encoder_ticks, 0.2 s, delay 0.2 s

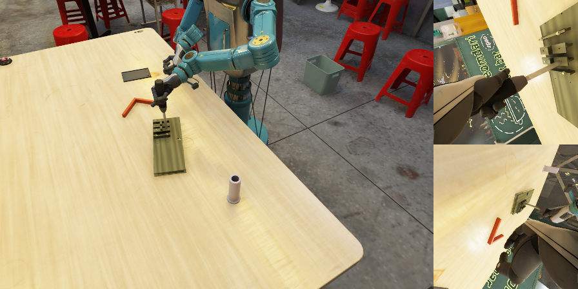R joints 35 10 -67 123 -22 -91 -30, 449 -12 118, 77 -45 -46, 37 89 -24, 3, tips 17 34 106, 18 60 108, 6 43 74. L joints 98 60 -110 115 6 -65 25, 604 356 183, 54 72 -43, -79 61 4, 0, tips 67 -96 78, 21 -31 72, 5 -29 60. Torso joints 255. Base. Camera 839 1181 833, -36 -61 -71, -87 50 1
2450,2160,1281,3451,1801,1017,1704,3,17,34,106,18,60,108,6,43,74,3166,2732,800,3358,2117,1309,2337,0,67,-96,78,21,-31,72,5,-29,60,255,0,0,2048

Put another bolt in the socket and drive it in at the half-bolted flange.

2451,2159,1281,3449,1801,1017,1703,3,17,34,106,18,60,108,6,43,74,3161,2729,796,3355,2107,1307,2340,0,65,-96,80,21,-31,65,5,-35,57,255,0,0,2048
